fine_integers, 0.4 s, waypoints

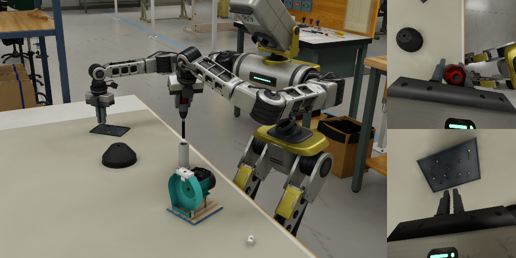R 412 -597 62, -1 0 -100, -42 91 1, 9. L 352 -148 239, -24 -44 -87, -88 48 0, 30. Base. Camera 1278 920 724, -62 -68 -38, -74 67 1
41215,-59694,6225,6664,-30595,-48,919,35167,-14776,23894,13589,-22930,3634,3022,0,0,0

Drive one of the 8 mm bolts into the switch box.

40289,-60216,6092,250,-31305,-68,959,35155,-14757,23981,13604,-22930,3658,2024,-16,0,-1
